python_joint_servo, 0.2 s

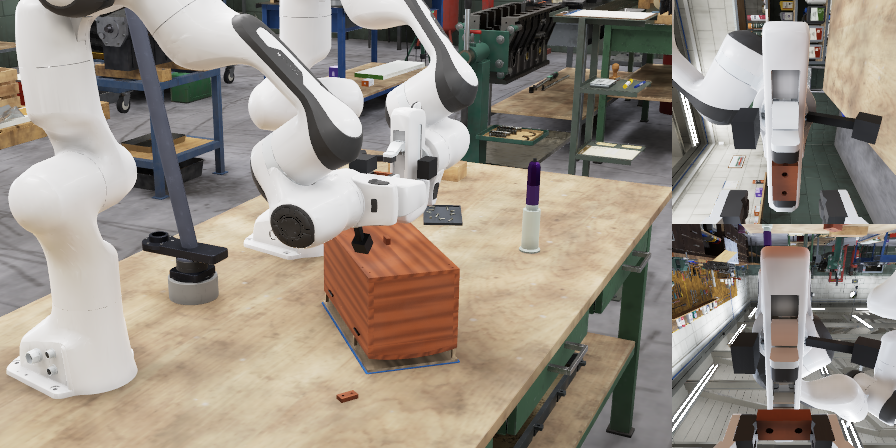R joints 9 -4 5 148 102 82 35, 450 -64 321, 0 100 0, -100 0 0, 30. L joints 43 1 -15 142 113 74 -56, 450 -29 321, 0 -100 0, 0 0 -100, 43. Camera 1131 -1455 757, -46 83 -32, 88 48 -1
right.servo_j([0.162, -0.076, 0.095, 2.590, 1.786, 1.425, 0.609])
right.gripper.move(0.030)
left.servo_j([0.749, 0.017, -0.260, 2.472, 1.970, 1.286, -0.971])
left.gripper.move(0.043)

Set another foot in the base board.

right.gripper.move(0.000)
left.servo_j([0.756, 0.028, -0.251, 2.459, 1.985, 1.277, -0.971])
